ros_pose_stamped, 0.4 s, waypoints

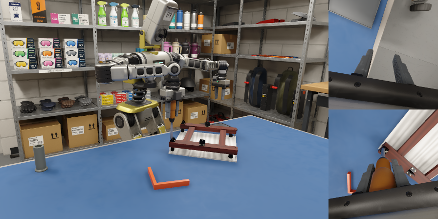R 411 -282 187, 0 1 -100, 26 97 0, 35. L 371 310 161, 0 0 -100, -97 26 0, 42. Base. Camera 1036 -1170 507, -58 77 -26, 80 60 1
right_pose: {position: {x: 0.4113, y: -0.2818, z: 0.1870}, orientation: {x: -0.130, y: -0.992, z: -0.003, w: 0.002}}
right_gripper: {position: 0.0346}
left_pose: {position: {x: 0.3711, y: 0.3097, z: 0.1611}, orientation: {x: 0.609, y: -0.793, z: 0.002, w: 0.001}}
left_gripper: {position: 0.0420}
base: {forward: 0.0000, left: 0.0000, turn_left: 0.000}

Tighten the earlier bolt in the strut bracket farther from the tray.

right_pose: {position: {x: 0.4230, y: -0.2764, z: 0.1909}, orientation: {x: -0.130, y: -0.992, z: -0.002, w: 0.002}}
right_gripper: {position: 0.0003}
left_pose: {position: {x: 0.3703, y: 0.3097, z: 0.1608}, orientation: {x: 0.609, y: -0.793, z: 0.002, w: 0.001}}
base: {forward: -0.0001, left: 0.0000, turn_left: 0.000}
